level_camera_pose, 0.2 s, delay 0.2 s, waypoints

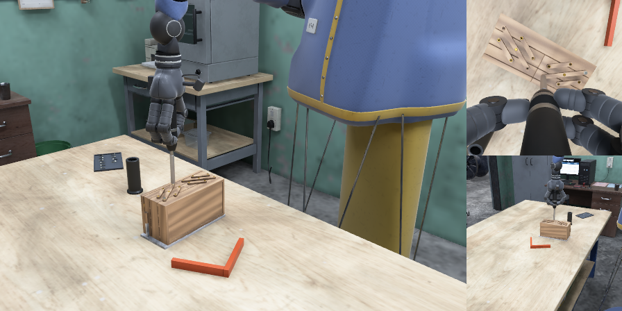R -151 361 1017, -2 100 -2, -28 -3 -96, 17, tips 0 -24 159, 15 18 159, -15 13 160. Base. Camera 593, 0 37 93, 100 0 0
R462590504498600498472497404017t500500500i500500500m500500500 B500500500

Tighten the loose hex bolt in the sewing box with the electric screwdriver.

R462590504498600498472497404003t500513492i500488495m500493497
